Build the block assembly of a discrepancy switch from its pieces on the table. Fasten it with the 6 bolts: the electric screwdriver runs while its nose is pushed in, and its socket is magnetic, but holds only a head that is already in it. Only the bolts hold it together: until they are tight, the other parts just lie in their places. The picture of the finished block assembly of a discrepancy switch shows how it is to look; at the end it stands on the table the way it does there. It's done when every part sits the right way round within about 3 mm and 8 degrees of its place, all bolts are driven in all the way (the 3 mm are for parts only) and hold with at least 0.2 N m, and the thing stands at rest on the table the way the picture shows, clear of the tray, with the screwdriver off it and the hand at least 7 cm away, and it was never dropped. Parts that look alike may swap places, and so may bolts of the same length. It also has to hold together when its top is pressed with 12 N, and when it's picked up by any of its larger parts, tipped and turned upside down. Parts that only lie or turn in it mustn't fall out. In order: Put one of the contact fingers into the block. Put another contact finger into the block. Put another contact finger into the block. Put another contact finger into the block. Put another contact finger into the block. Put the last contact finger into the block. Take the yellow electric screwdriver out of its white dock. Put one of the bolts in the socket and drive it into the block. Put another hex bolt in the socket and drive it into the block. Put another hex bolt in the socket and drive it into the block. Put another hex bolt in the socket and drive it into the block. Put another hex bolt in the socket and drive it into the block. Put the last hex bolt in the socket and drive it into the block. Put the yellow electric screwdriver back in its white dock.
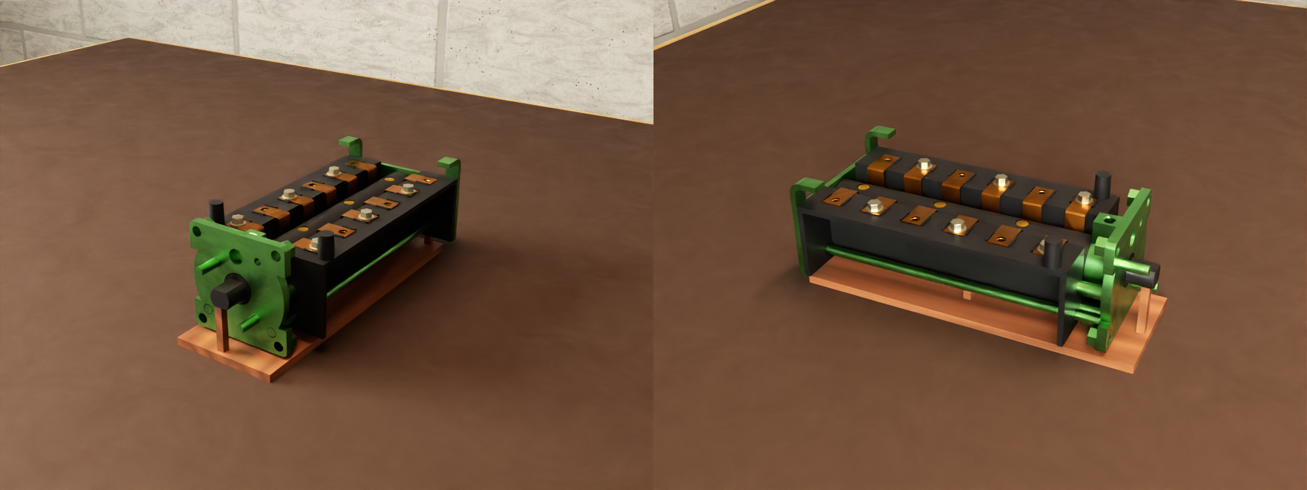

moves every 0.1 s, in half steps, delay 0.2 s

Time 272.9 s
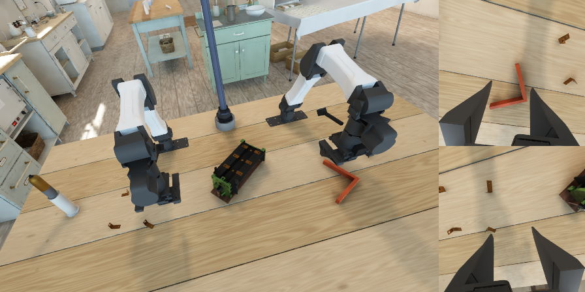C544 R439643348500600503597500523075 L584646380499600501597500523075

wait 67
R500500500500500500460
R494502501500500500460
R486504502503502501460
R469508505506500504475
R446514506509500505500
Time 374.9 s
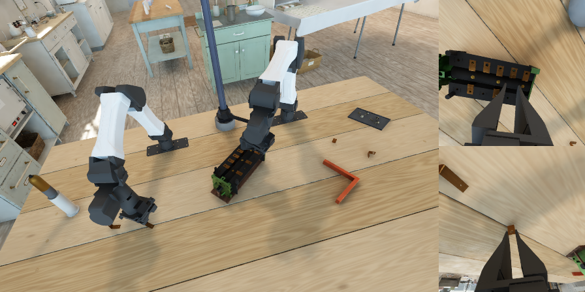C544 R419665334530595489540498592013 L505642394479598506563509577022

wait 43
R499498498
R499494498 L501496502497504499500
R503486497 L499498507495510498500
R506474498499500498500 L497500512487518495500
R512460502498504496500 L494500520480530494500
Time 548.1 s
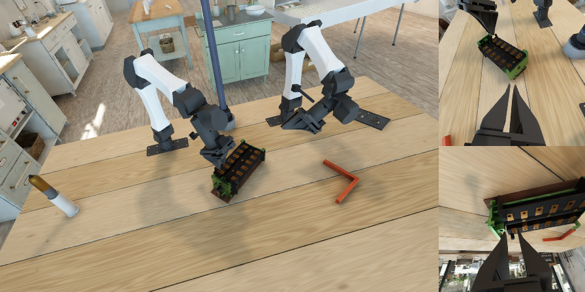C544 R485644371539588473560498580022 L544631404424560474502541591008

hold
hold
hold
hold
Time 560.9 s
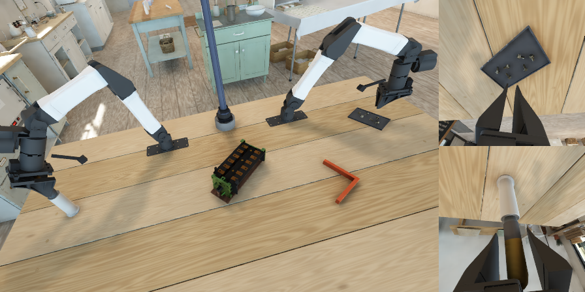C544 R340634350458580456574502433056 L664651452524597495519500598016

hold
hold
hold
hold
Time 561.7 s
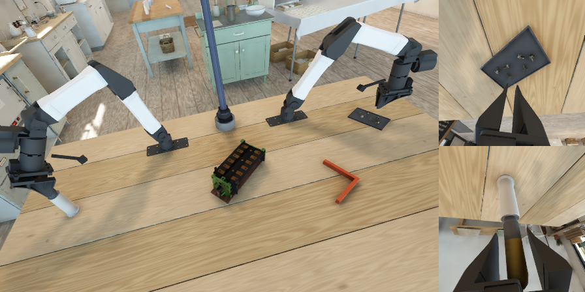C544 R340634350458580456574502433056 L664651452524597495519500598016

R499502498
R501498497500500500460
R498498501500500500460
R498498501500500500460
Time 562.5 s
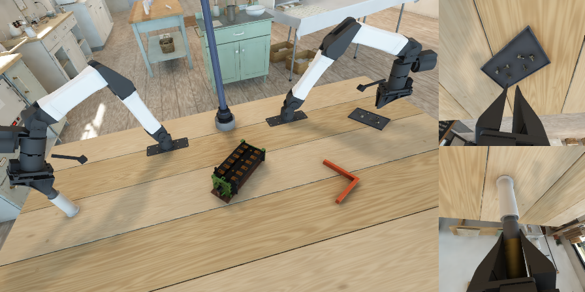C544 R341634349459580456575502433030 L664651452524597495519500598016

hold
hold
hold
hold
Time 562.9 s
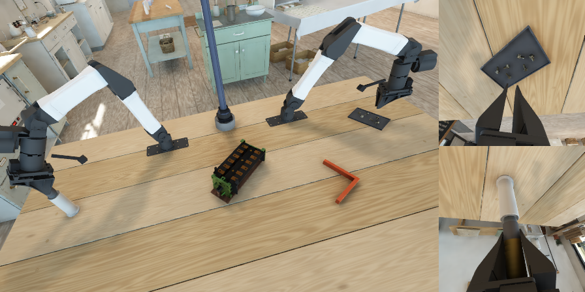C544 R341634349459580456575502433030 L664651452524597495519500598016

hold
hold
hold
hold
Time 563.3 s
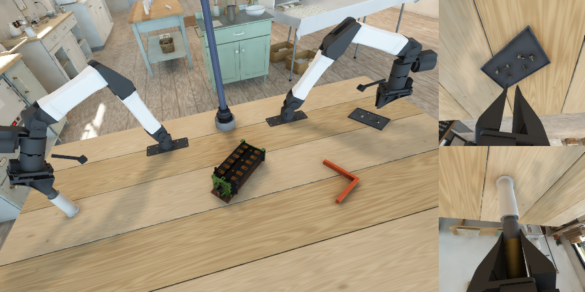C544 R341634349459580456575502433030 L664651452524597495519500598016

hold
hold
hold
hold
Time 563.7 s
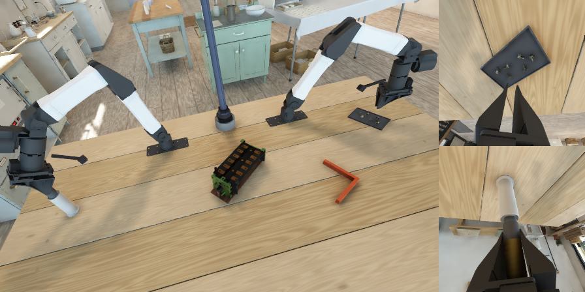C544 R341634349459580456575502433030 L664651452524597495519500598016

hold
hold
hold
hold
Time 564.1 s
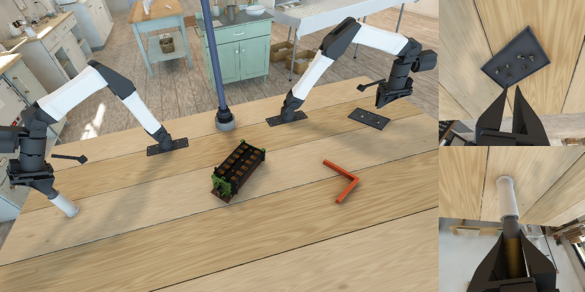C544 R341634349459580456575502433030 L664651452524597495519500598016

hold
hold
hold
hold
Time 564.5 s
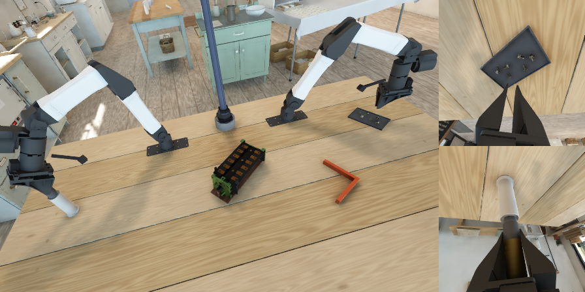C544 R341634349459580456575502433030 L664651452524597495519500598016

hold
hold
hold
hold
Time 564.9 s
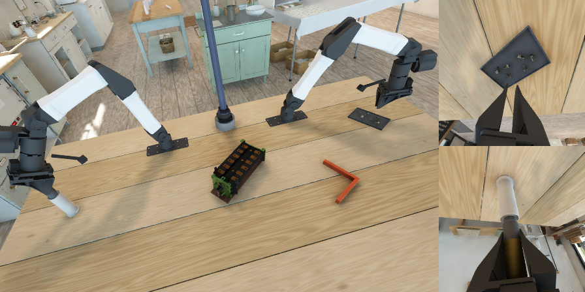C544 R341634349459580456575502433030 L664651452524597495519500598016

hold
hold
hold
hold
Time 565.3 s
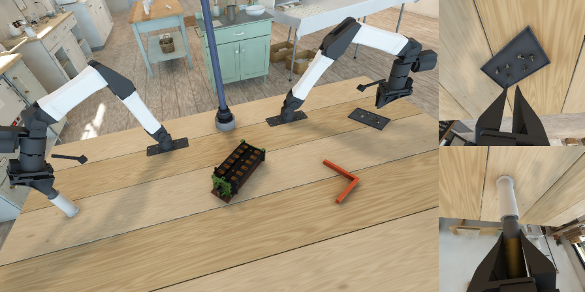C544 R341634349459580456575502433030 L664651452524597495519500598016

hold
hold
hold
hold
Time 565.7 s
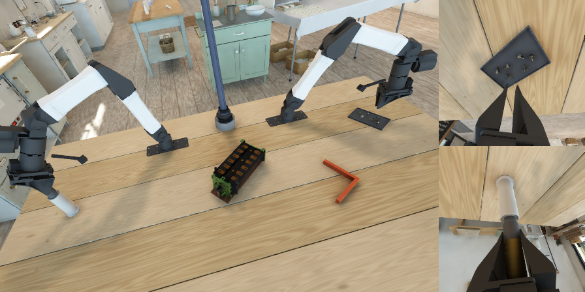C544 R341634349459580456575502433030 L664651452524597495519500598016

hold
hold
hold
hold
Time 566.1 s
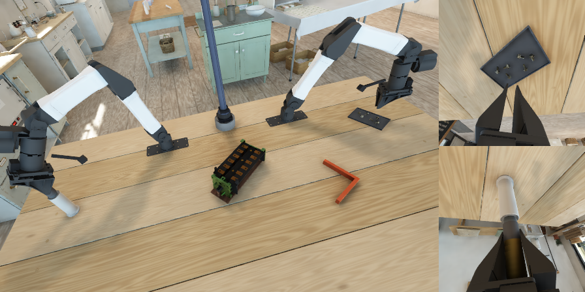C544 R341634349459580456575502433030 L664651452524597495519500598016

hold
hold
hold
hold
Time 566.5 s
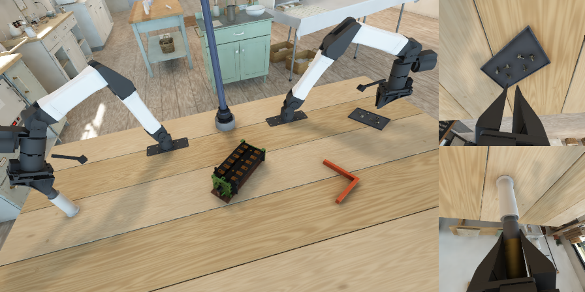C544 R341634349459580456575502433030 L664651452524597495519500598016

hold
hold
hold
hold
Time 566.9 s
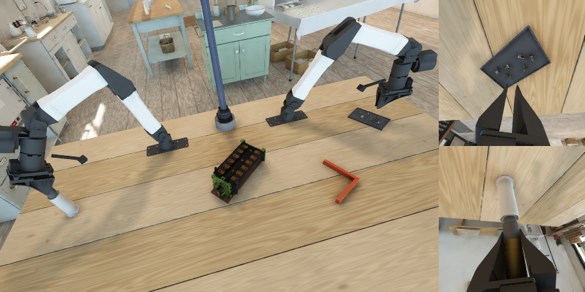C544 R341634349459580456575502433030 L664651452524597495519500598016

hold
hold
hold
hold
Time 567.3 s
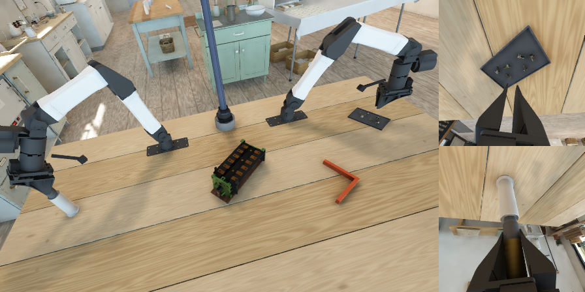C544 R341634349459580456575502433030 L665651452524597495519500598016

hold
hold
hold
R495488498497500503500 L502502504500498500500
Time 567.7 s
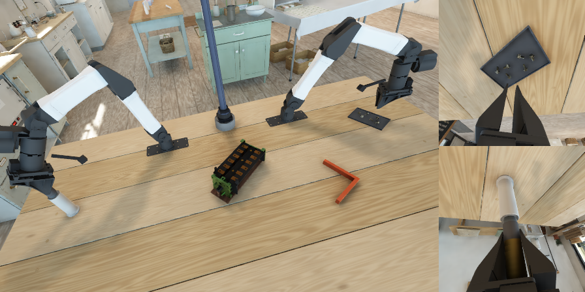C544 R341634349459580456575502433030 L665651452524597495519500598016

R489470490492500508500 L501504506501496502500
R489452485491500510500 L495506509500488504500
R486434489 L485508515499476507500
R488412488 L478510525496462511500
